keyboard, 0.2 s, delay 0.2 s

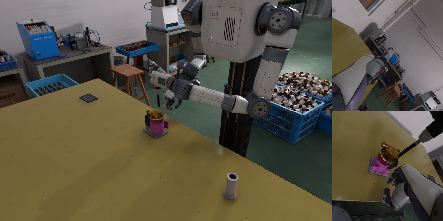R 25 620 1074, 0 100 0, -92 0 -38, 4, tips 17 33 106, 18 61 107, 6 43 74, -10 40 66, -21 39 59. L -47 392 1084, -4 -4 100, 100 6 5, 0, tips 67 -94 80, 22 -48 82, 5 -45 81, -11 -40 76, -29 -48 76. Base. Camera 712, -1 50 86, 100 2 0

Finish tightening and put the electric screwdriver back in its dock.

R> x1 L> d7 r7 s26 i1
